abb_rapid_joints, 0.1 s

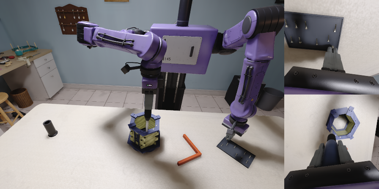R joints 107 41 81 106 69 108 115, 469 -129 300, -1 0 -100, -100 -7 1, 35. L joints 121 -5 -8 120 28 -9 109, 351 300 36, -10 11 -99, -74 -67 0, 2. Torso joints 791. Base. Camera 889 -95 620, -82 -12 -56, -15 99 1
T_ROB_R: MoveAbsJ [107.0,41.3,80.8,106.4,68.6,107.7,115.3], vmax, fine, tool0;
T_ROB_R: g_MoveTo 34.6;
T_ROB_L: MoveAbsJ [121.4,-5.4,-7.8,120.1,27.7,-9.0,108.9], vmax, fine, tool0;
T_ROB_L: g_MoveTo 2.0;
Set_torso [790.6];
Set_base [0.0,0.0,0.0];

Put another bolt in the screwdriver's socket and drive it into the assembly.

T_ROB_R: MoveAbsJ [106.6,41.5,80.8,106.6,68.6,107.2,115.5], vmax, fine, tool0;
T_ROB_R: g_MoveTo 24.6;
T_ROB_L: MoveAbsJ [124.1,-1.5,-6.7,120.5,26.6,-12.4,107.0], vmax, fine, tool0;
T_ROB_L: g_MoveTo 3.2;
